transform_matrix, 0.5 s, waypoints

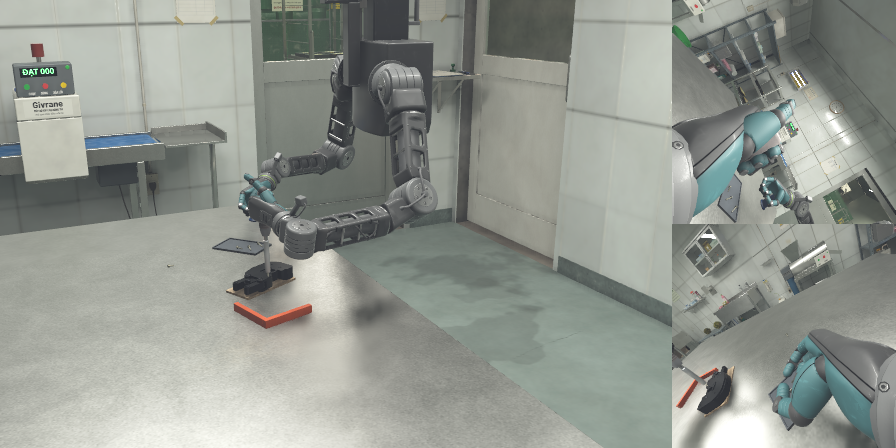R 411 42 98, -8 88 -47, 100 5 -7, 4, tips 18 33 106, 18 60 108, 6 43 74, -10 41 66. L 425 366 252, -34 -91 25, -94 34 -6, 0, tips 67 -95 79, 22 -37 75, 5 -34 69, -11 -33 65. Base. Camera 699 2073 700, -24 -92 -30, -97 26 -1
right matrix: 0.038 0.996 -0.076 0.411 0.471 0.049 0.881 0.042 0.881 -0.069 -0.467 0.098; gripper: 0.004; thumb: 0.018 0.033 0.106; index: 0.018 0.060 0.108; middle: 0.006 0.043 0.074; ring: -0.010 0.041 0.066
left matrix: 0.031 -0.938 -0.345 0.425 0.252 0.341 -0.906 0.366 0.967 -0.059 0.247 0.252; gripper: 0.000; thumb: 0.067 -0.095 0.079; index: 0.022 -0.037 0.075; middle: 0.005 -0.034 0.069; ring: -0.011 -0.033 0.065
base: 0.000 0.000 0.000

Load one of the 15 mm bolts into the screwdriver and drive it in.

right gripper: 0.003; thumb: 0.018 0.034 0.106; middle: 0.006 0.043 0.075
left matrix: 0.013 -0.937 -0.350 0.423 0.233 0.343 -0.910 0.360 0.972 -0.070 0.222 0.251; thumb: 0.065 -0.095 0.080; index: 0.022 -0.038 0.071; middle: 0.006 -0.037 0.064; ring: -0.011 -0.034 0.061
